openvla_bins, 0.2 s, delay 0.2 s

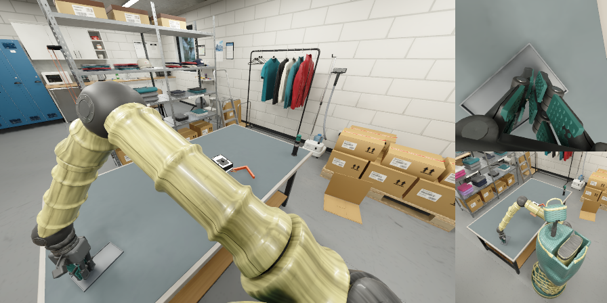R -539 450 575, 1 90 44, -99 7 -11, 7. Base. Head -35 32. Camera 715, 0 -85 -52

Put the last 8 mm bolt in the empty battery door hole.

149 103 136 114 138 134 16 128 128 128 128 128
